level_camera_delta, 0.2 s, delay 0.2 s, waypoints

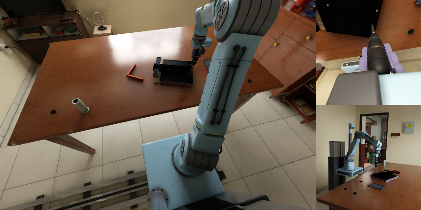R 211 426 618, 0 100 1, 97 0 24, 33. Base. Camera 624, 0 84 54, 100 0 0

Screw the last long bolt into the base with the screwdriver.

R500506500499500499467 B500500500
